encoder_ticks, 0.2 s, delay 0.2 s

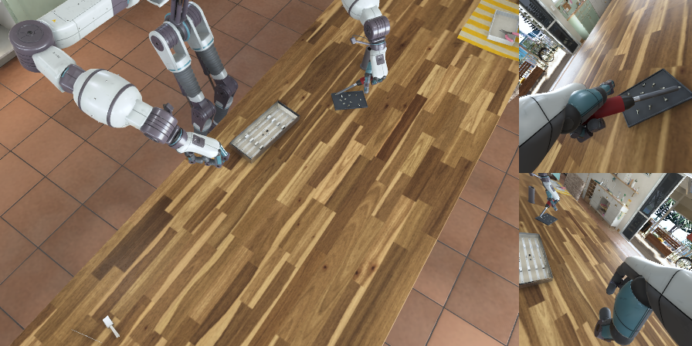R joints 70 96 -65 104 109 -44 -30, 558 -581 284, 0 0 -100, 86 51 0, 17, tips 25 32 133, 26 85 135, 9 55 93. L joints 72 48 -72 82 66 -48 -8, 784 281 51, -1 16 -99, -76 64 11, 0, tips 83 -118 98, 32 -40 86, 7 -40 75. Torso joints 522. Base. Camera 1125 -1093 1469, -30 42 -86, 82 58 0
2849,3140,1308,3235,3285,1543,1701,17,25,32,133,26,85,135,9,55,93,2869,2590,1229,2984,2797,1506,1952,0,83,-118,98,32,-40,86,7,-40,75,522,0,0,2048

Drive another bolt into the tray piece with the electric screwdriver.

2849,3140,1308,3235,3285,1543,1701,17,25,32,133,26,85,135,9,54,93,2872,2591,1231,2983,2804,1501,1947,0,83,-117,99,32,-42,79,7,-47,70,522,0,0,2048
